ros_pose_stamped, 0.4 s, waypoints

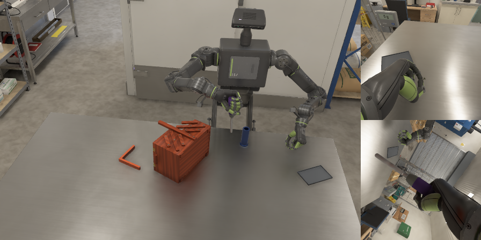R 647 -67 1160, 83 51 -24, -54 84 -9, 0, tips 35 62 103, 20 35 71, 6 35 70, -9 31 65, -21 38 55. L 470 233 824, 15 -58 -80, -94 -34 6, 0, tips 18 -41 105, 20 -53 107, 7 -45 63, -10 -43 56, -22 -42 51. Base. Camera 1958 -255 2090, -80 -4 -60, -7 100 1
right_pose: {position: {x: 0.6469, y: -0.0672, z: 1.1604}, orientation: {x: -0.249, y: 0.746, z: 0.142, w: 0.601}}
right_gripper: {position: 0.0000}
right_thumb: {thumb_x: 0.0352, thumb_y: 0.0619, thumb_z: 0.1034}
right_index: {index_x: 0.0197, index_y: 0.0353, index_z: 0.0710}
right_middle: {middle_x: 0.0057, middle_y: 0.0346, middle_z: 0.0700}
right_ring: {ring_x: -0.0087, ring_y: 0.0314, ring_z: 0.0650}
right_little: {little_x: -0.0209, little_y: 0.0379, little_z: 0.0547}
left_pose: {position: {x: 0.4700, y: 0.2333, z: 0.8243}, orientation: {x: 0.781, y: -0.538, z: 0.240, w: 0.207}}
left_gripper: {position: 0.0000}
left_thumb: {thumb_x: 0.0179, thumb_y: -0.0408, thumb_z: 0.1048}
left_index: {index_x: 0.0197, index_y: -0.0534, index_z: 0.1066}
left_middle: {middle_x: 0.0065, middle_y: -0.0449, middle_z: 0.0628}
left_ring: {ring_x: -0.0099, ring_y: -0.0430, ring_z: 0.0558}
left_little: {little_x: -0.0217, little_y: -0.0416, little_z: 0.0512}
base: {forward: 0.0000, left: 0.0000, turn_left: 0.000}

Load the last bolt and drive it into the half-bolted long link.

right_pose: {position: {x: 0.6368, y: 0.0269, z: 1.1598}, orientation: {x: -0.255, y: 0.743, z: 0.169, w: 0.595}}
right_thumb: {thumb_x: 0.0341, thumb_y: 0.0641, thumb_z: 0.1028}
right_index: {index_x: 0.0213, index_y: 0.0458, index_z: 0.0552}
right_middle: {middle_x: 0.0062, middle_y: 0.0426, middle_z: 0.0580}
right_ring: {ring_x: -0.0093, ring_y: 0.0424, ring_z: 0.0519}
right_little: {little_x: -0.0209, little_y: 0.0379, little_z: 0.0537}
left_pose: {position: {x: 0.4942, y: 0.2039, z: 0.8396}, orientation: {x: 0.670, y: -0.603, z: 0.306, w: 0.305}}
left_gripper: {position: 0.0003}
left_thumb: {thumb_x: 0.0199, thumb_y: -0.0509, thumb_z: 0.0988}
left_index: {index_x: 0.0211, index_y: -0.0434, index_z: 0.1002}
left_middle: {middle_x: 0.0066, middle_y: -0.0447, middle_z: 0.0630}
left_ring: {ring_x: -0.0100, ring_y: -0.0433, ring_z: 0.0556}
left_little: {little_x: -0.0211, little_y: -0.0409, little_z: 0.0514}
base: {forward: 0.0001, left: 0.0000, turn_left: 0.000}
